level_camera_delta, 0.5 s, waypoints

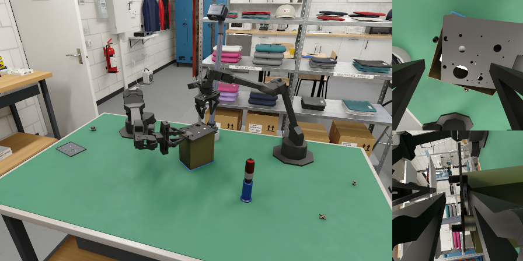R -55 543 1022, 87 8 48, -9 100 0, 24. L 50 483 1119, -7 100 7, -64 1 -77, 66. Camera 1507, 0 45 89, 100 0 0

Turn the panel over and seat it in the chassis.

R500501500500500500476 L500500500500500500499
